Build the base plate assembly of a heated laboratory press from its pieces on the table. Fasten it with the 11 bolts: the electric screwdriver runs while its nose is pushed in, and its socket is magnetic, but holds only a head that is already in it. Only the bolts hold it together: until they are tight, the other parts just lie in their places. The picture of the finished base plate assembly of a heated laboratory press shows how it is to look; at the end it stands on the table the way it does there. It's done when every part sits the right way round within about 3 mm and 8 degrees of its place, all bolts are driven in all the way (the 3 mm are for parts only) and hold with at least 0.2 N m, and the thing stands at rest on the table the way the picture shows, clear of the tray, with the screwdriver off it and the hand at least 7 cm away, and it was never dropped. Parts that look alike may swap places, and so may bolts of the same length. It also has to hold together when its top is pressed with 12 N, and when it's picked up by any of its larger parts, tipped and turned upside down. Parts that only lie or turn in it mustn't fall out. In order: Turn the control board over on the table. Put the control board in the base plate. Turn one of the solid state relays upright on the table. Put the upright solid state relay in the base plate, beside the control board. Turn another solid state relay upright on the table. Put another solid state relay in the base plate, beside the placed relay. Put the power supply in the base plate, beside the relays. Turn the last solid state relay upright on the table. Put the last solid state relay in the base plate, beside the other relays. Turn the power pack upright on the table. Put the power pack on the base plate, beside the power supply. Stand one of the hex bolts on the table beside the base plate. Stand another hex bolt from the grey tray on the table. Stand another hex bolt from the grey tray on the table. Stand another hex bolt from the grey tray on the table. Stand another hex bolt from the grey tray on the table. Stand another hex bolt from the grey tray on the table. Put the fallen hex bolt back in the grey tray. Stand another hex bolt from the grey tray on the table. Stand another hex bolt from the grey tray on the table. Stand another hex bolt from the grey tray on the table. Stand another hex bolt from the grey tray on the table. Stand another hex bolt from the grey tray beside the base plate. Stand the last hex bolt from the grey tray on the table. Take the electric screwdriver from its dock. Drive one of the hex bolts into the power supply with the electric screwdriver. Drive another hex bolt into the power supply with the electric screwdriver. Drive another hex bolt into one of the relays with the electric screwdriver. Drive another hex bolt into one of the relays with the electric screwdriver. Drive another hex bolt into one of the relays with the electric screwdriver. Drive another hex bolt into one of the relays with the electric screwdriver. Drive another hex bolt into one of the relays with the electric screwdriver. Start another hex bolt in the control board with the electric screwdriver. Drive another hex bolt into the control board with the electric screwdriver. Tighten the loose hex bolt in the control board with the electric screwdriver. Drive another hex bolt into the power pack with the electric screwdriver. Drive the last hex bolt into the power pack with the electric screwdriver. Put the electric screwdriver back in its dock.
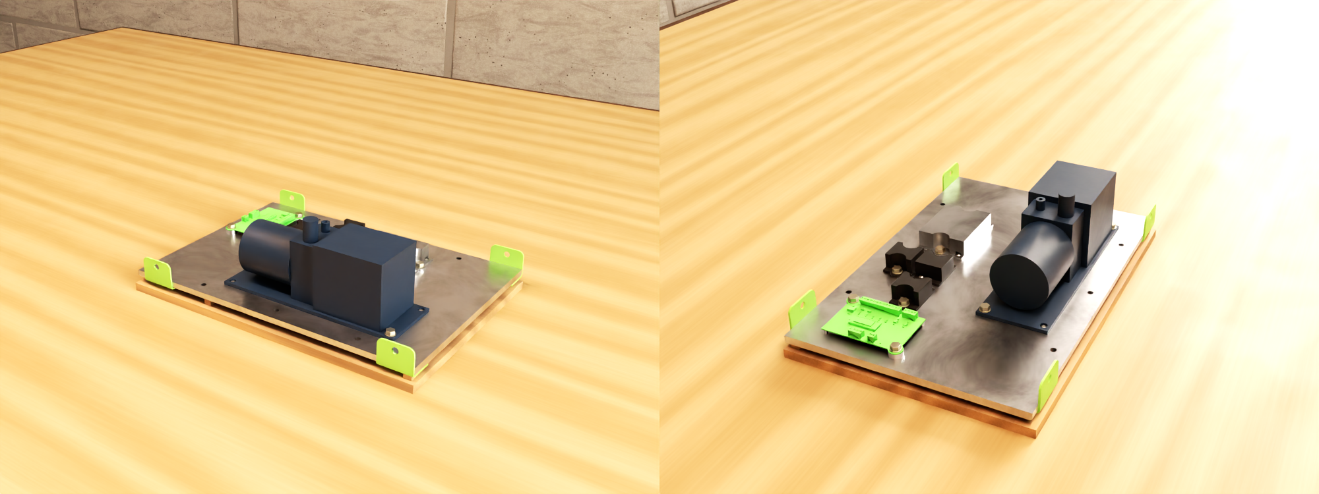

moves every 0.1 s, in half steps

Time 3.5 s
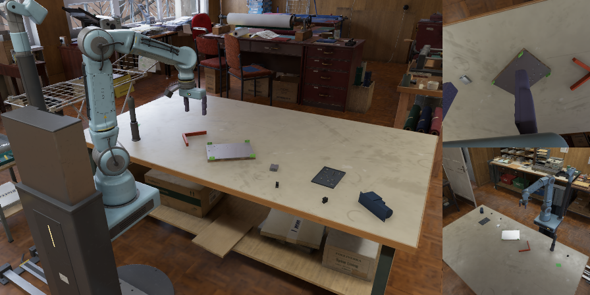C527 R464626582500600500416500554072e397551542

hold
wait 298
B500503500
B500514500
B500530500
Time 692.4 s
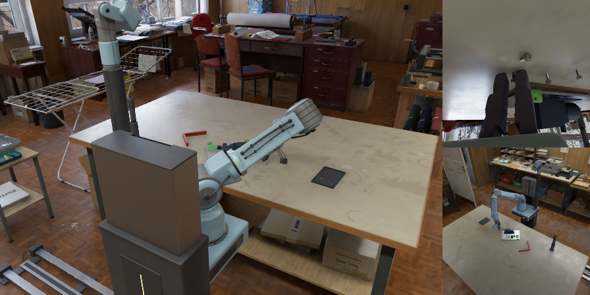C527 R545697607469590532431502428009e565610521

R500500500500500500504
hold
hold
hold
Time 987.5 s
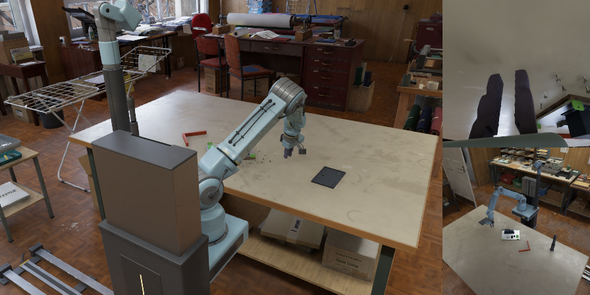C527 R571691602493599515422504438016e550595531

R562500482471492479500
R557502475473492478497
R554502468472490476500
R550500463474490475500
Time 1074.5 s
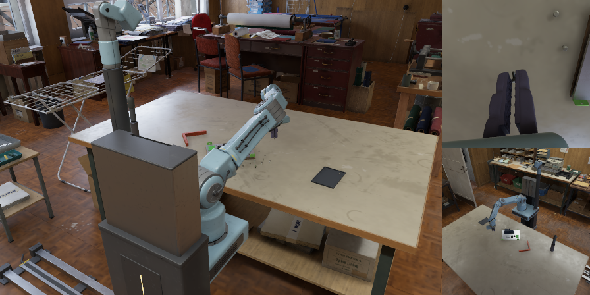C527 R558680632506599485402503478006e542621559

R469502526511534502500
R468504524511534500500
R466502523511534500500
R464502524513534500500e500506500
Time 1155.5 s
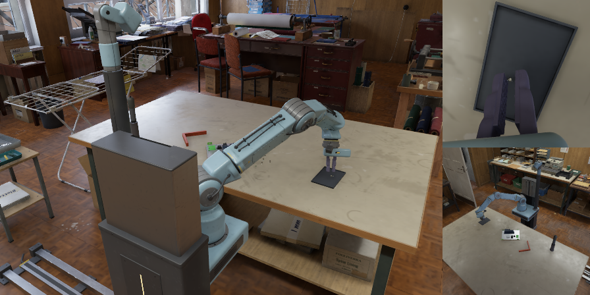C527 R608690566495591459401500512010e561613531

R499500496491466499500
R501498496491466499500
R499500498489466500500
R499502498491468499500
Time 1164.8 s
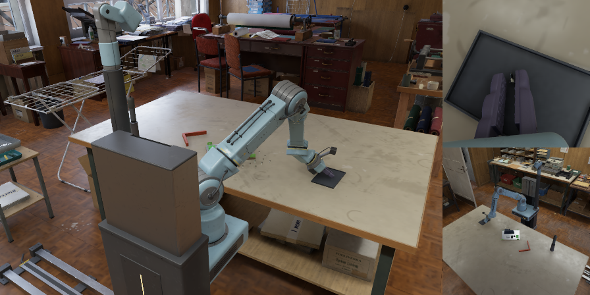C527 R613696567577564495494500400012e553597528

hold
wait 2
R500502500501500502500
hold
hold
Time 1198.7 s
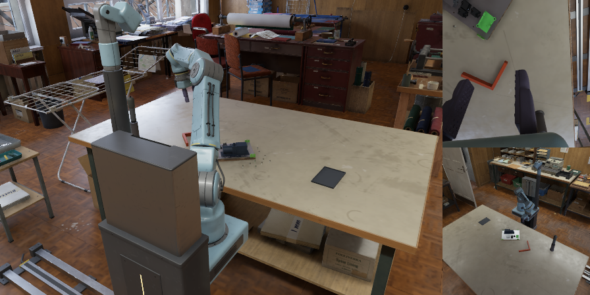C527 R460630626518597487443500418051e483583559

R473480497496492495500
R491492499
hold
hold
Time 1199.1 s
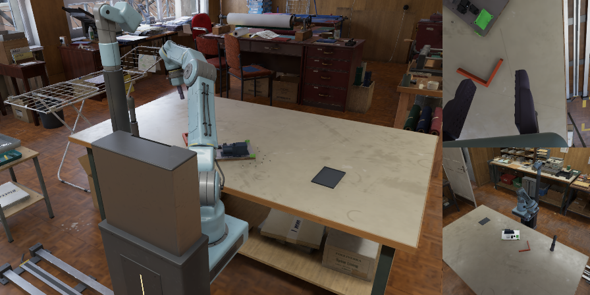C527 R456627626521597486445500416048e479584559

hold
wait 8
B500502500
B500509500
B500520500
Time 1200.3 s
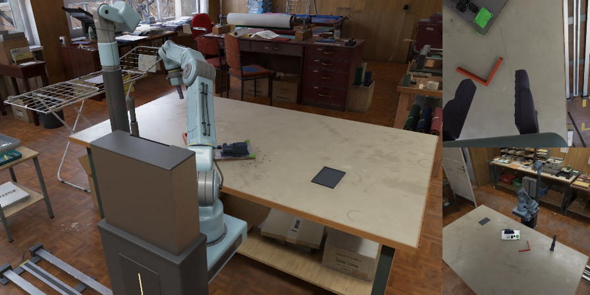C527 R454627627521597486445500416048e478584560

R496502501499500498500 B500531500
B499540500
B499547501
B500553501
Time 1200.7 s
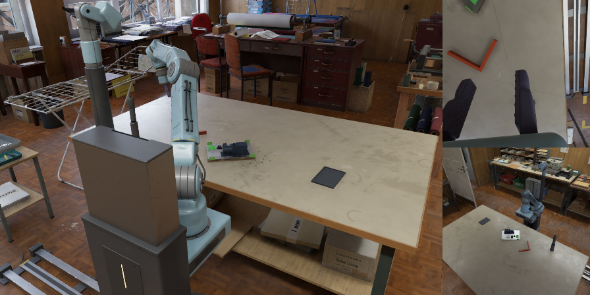C527 R438627637522597486446500416048e463584569

B500559500
B500563500
B500566501
B500565501
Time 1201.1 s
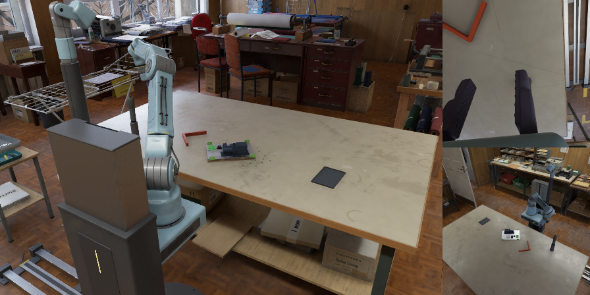C527 R414627652522597486446500416048e440584584

B499563500
B499558500
B500554500
B500549501
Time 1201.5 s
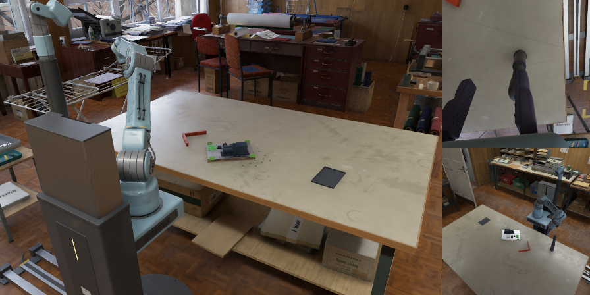C527 R393627666522597486446500416048e418584598

B500540501
B500532500
B500522500
B500511500
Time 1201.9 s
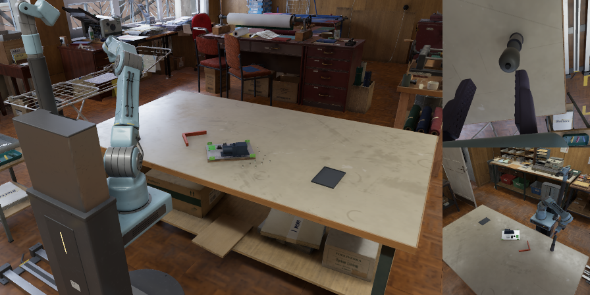C527 R382627673522597486446500416048e406584606

hold
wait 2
R500500500
hold
hold
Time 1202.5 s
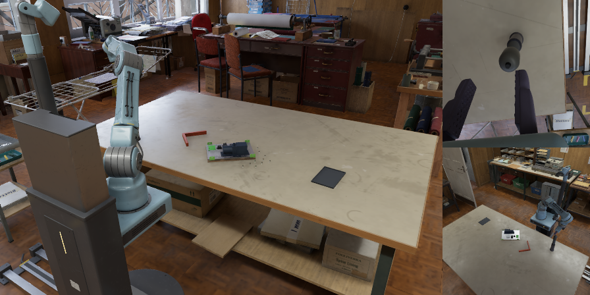C527 R382627673522597486446500416048e405584606

hold
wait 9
R500502500
R500508500
R502514499
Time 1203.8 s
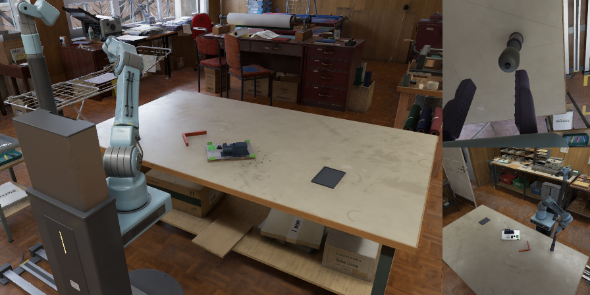C527 R382628673522597486446500416048e406584606

R504520501
R503522501
R501520502
R502514499
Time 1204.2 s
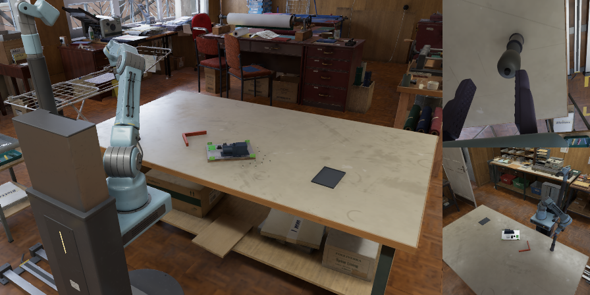C527 R383633673522597486446500416048e407584607

hold
hold
R500500500
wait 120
R500502500
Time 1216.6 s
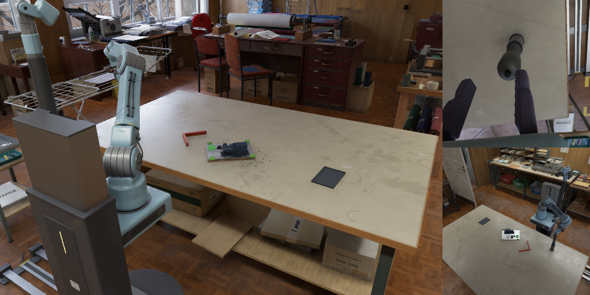C527 R383633673522597486446500416048e408584607

R497506499
R497514497
R496524495501502502500
R496532495
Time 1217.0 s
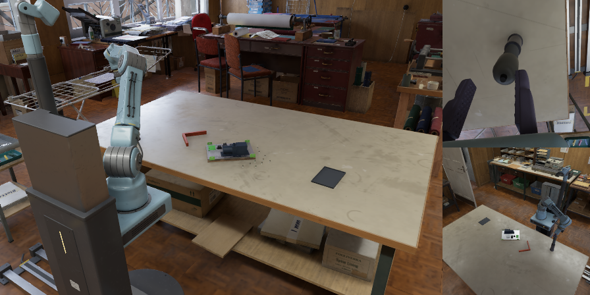C527 R383637672521597486445500416048e409584607

R497536497
R497538499
R499542498
R499542498
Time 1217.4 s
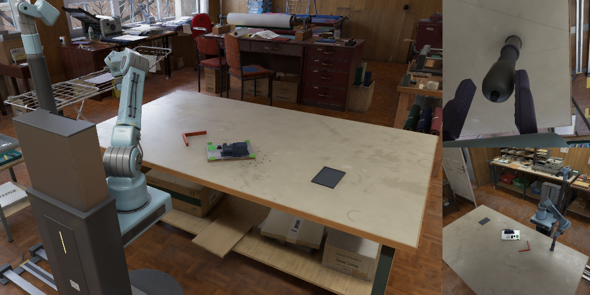C527 R382646671521597486445500416048e411586608

R500538500
R500530500
R500520500
R501510502502500499494
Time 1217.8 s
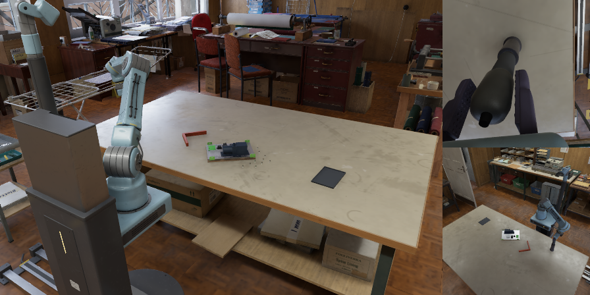C527 R382652672521597486445500416048e412587609

hold
R503500503500500500493
R504502505
R501502504500500500482e506506504
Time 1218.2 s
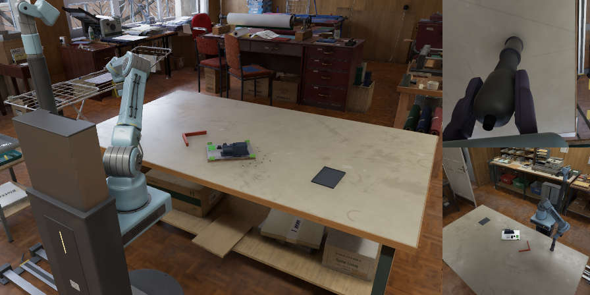C527 R383652672521597486445500416035e412588610

hold
hold
hold
hold
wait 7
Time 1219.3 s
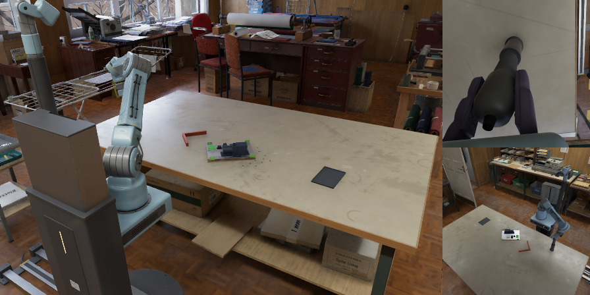C527 R383652672521597486445500416034e412588610

R501494502
R501480502e502480499
R500464500e502462499
R499450498e502450499
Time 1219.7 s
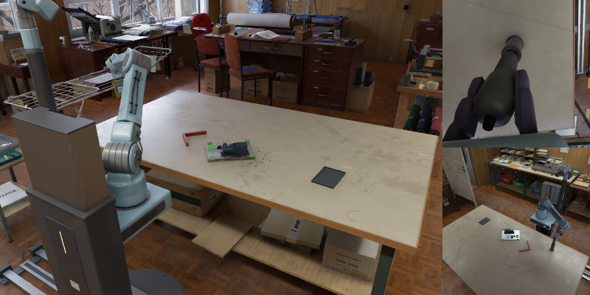C527 R383647672521597486445500416034e413585610

R500442500e500442500
R500436500e500436500
R500438500e501432504
R500438500e504428505
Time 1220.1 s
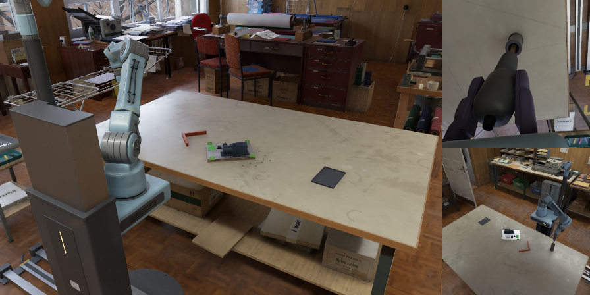C527 R383633672521597487445500416034e412573609

R500446500e505432507
R498456501e506440511
R498470501e506452511
R501486502e505468509
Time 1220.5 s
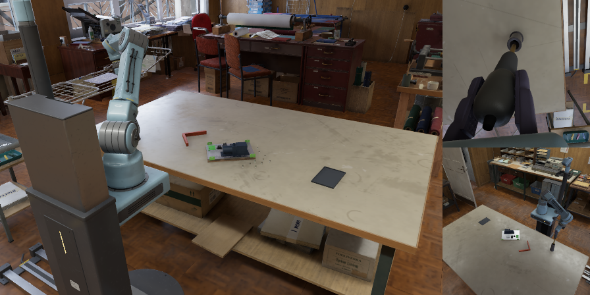C527 R383625672521597486445500416034e412563609

hold
R500500500
hold
hold
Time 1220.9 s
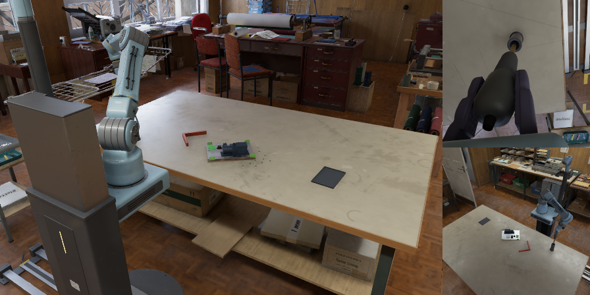C527 R383625672521597486445500416034e413562610

hold
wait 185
R506496500
R518494498
R537492497
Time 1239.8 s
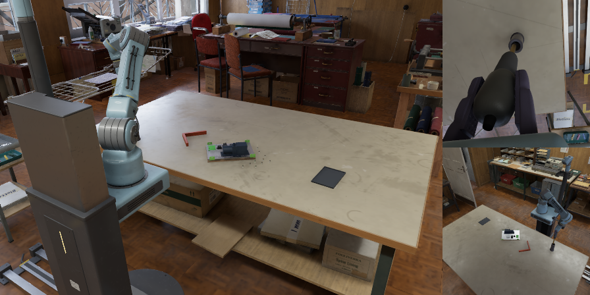C527 R385625672521597486445500416034e414561610

R561492497
R582492498
R590492497
R590494495
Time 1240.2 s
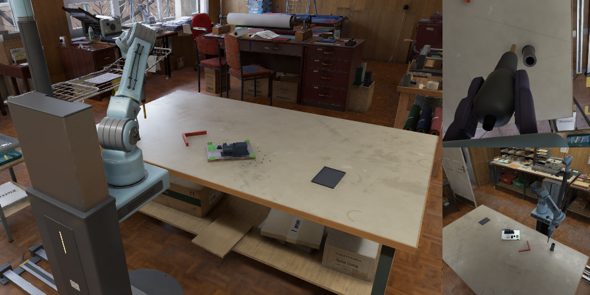C527 R401624672521597486445500416034e422558606

R592494497e550494480
R594494496
R596496495
R594494496
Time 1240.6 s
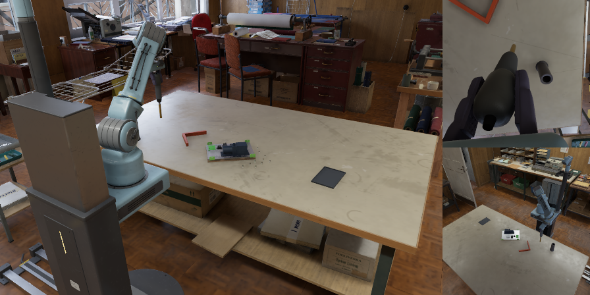C527 R421623671521597486445500417034e433556601

R594494496
R594494496
R596496495
R594496496
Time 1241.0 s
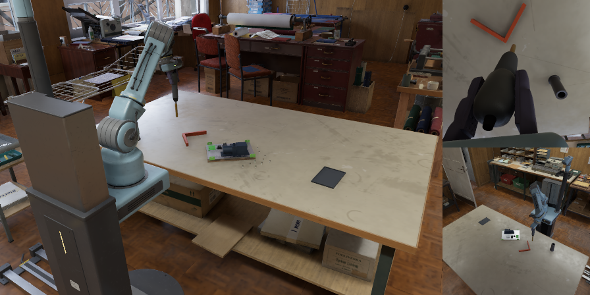C527 R442622670521597486445500416034e441556597

R592496497e540512492
R592496497
R593496494
R590496495
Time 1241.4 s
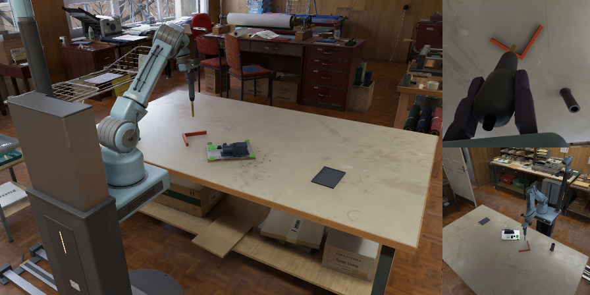C527 R463622669521597486445500416034e449559595

R588496496
R576498498497500499500
R552496498
R528498501
